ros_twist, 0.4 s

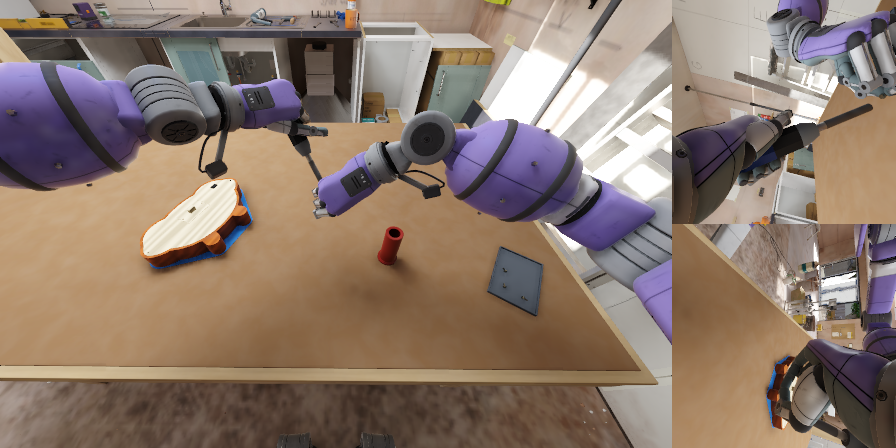R 510 21 925, 56 41 -72, -66 74 -10, 0, tips 18 40 107, 19 52 109, 6 45 63, -10 43 56. L 626 79 1029, 74 -16 -65, -15 91 -39, 0, tips 63 -97 79, 21 -37 82, 5 -33 71, -11 -31 64. Base. Head 0 50. Camera 180 0 1253, 64 0 -77, 0 -100 0

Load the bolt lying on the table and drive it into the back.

right_twist: {linear: {x: 0.036, y: -0.009, z: -0.002}, angular: {x: 0.00, y: 0.00, z: 0.00}}
right_gripper: {position: 0.000}
right_thumb: {thumb_x: 0.000, thumb_y: 0.000, thumb_z: 0.000}
right_index: {index_x: 0.000, index_y: 0.000, index_z: 0.000}
right_middle: {middle_x: 0.000, middle_y: 0.000, middle_z: 0.000}
right_ring: {ring_x: 0.000, ring_y: 0.000, ring_z: 0.000}
left_twist: {linear: {x: 0.000, y: 0.000, z: 0.000}, angular: {x: 0.00, y: 0.00, z: 0.00}}
left_gripper: {position: 0.000}
left_thumb: {thumb_x: 0.000, thumb_y: 0.000, thumb_z: 0.000}
left_index: {index_x: 0.000, index_y: 0.000, index_z: 0.000}
left_middle: {middle_x: 0.000, middle_y: 0.000, middle_z: 0.000}
left_ring: {ring_x: 0.000, ring_y: 0.000, ring_z: 0.000}
cmd_vel: {linear: {x: 0.000, y: 0.000}, angular: {z: 0.000}}
head: {pan: 0.00, tilt: 0.00}
